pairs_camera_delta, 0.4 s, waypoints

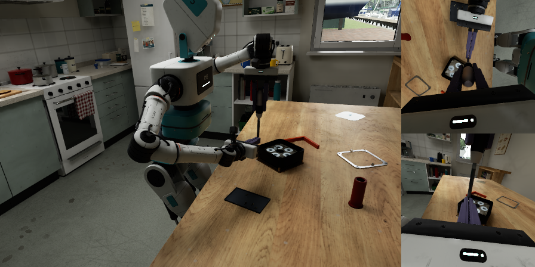R 242 30 1181, 59 -20 78, 81 19 -56, 1. L 243 -107 1132, 3 92 38, -95 -9 30, 29. Base. Camera 650, -5 -92 -39

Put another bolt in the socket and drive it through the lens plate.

R: position x=+0 y=-2 z=+0 rotation rx=+4.9 ry=+1.4 rz=-4.0 grip=-1 | L: position x=+0 y=+0 z=+0 rotation rx=+0.0 ry=-0.2 rz=-0.1 grip=-29 | base forward=+0 left=+0 turn_left=+0.0
